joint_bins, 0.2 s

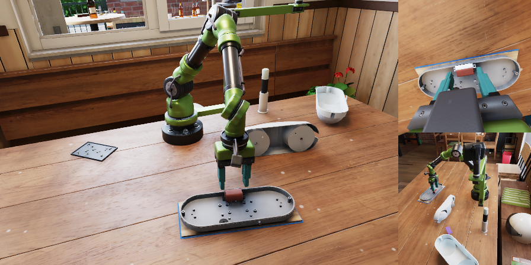R joints -37 37 -42 101 12 63 155, 428 41 70, 0 0 -100, 17 98 0, 56. Camera 967 -203 556, -84 24 -49, 30 95 -5

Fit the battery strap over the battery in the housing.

127 127 128 130 130 124 129 151
